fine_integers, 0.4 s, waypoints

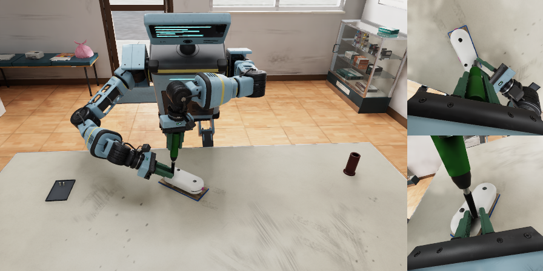R 537 -83 67, 0 88 -48, 100 0 0, 21. L 537 -58 195, 0 -11 -99, 34 -93 11, 30. Camera 1402 -4 785, -84 5 -54, 6 100 0
53709,-8253,6699,-15680,-15712,-9284,2061,53652,-5771,19517,29833,5237,-250,2966

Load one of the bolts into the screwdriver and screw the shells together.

53644,-8325,5740,-15753,-15848,-9166,2077,53806,-6573,19317,30631,5366,14,22
